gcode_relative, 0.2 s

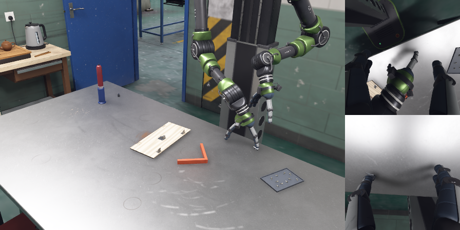R 246 205 24, 0 0 -100, 18 -98 0, 126, tips 0 -76 145, 12 74 147, -12 74 147. L 177 246 165, -2 -7 -100, 48 87 -7, 126, tips 0 76 146, 12 -74 147, -12 -74 146. Base. Camera 1453 824 836, -67 -59 -46, -67 75 2

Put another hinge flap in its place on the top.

T1 G91 G1 X-8.3 Y2.6 Z-1.9
